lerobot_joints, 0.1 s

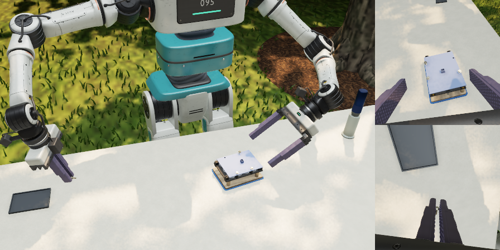R joints 42 86 -65 80 -75 72 104, 342 -533 62, -6 26 -96, -90 41 16, 8. L joints 44 37 -53 82 -77 67 -72, 480 63 106, -6 -79 -61, -100 8 0, 128. Torso joints 394. Base. Camera 1190 -456 831, -75 28 -60, 35 94 0
{"right_j1.pos": 41.5, "right_j2.pos": 85.7, "right_j3.pos": -65.0, "right_j4.pos": 80.5, "right_j5.pos": -74.6, "right_j6.pos": 72.0, "right_j7.pos": 104.4, "right_grip.pos": 6, "left_j1.pos": 43.5, "left_j2.pos": 37.3, "left_j3.pos": -53.0, "left_j4.pos": 82.0, "left_j5.pos": -76.6, "left_j6.pos": 67.0, "left_j7.pos": -72.3, "left_grip.pos": 100, "t1.pos": 393.7, "forward.pos": 0.0, "left.pos": 0.0, "turn_left.pos": 0.0}

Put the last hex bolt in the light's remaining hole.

{"right_j1.pos": 40.3, "right_j2.pos": 84.8, "right_j3.pos": -64.1, "right_j4.pos": 83.2, "right_j5.pos": -68.7, "right_j6.pos": 71.2, "right_j7.pos": 84.7, "right_grip.pos": 0, "left_j1.pos": 43.5, "left_j2.pos": 37.3, "left_j3.pos": -53.0, "left_j4.pos": 82.1, "left_j5.pos": -76.6, "left_j6.pos": 67.0, "left_j7.pos": -72.3, "left_grip.pos": 100, "t1.pos": 393.7, "forward.pos": 0.0, "left.pos": 0.0, "turn_left.pos": 0.0}
